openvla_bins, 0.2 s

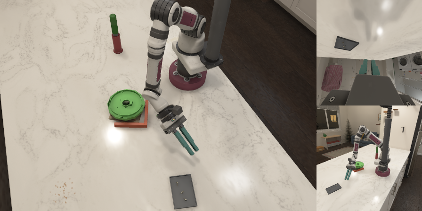R 121 154 958, 59 81 5, 76 -57 33, 11. Camera 943, -1 -61 -80

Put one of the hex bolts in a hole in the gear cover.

126 145 117 120 149 143 35
